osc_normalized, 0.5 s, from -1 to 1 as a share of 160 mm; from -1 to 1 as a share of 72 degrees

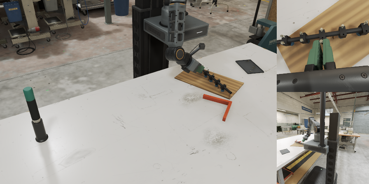R 458 -110 70, 13 80 -59, 99 -15 2, 6. Base. Camera 1317 -970 732, -71 41 -57, 50 86 -1

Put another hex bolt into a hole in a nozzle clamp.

[0.011, 0.104, -0.075, -0.003, -0.027, -0.001, 1.00, 0.000, 0.000, 0.000]
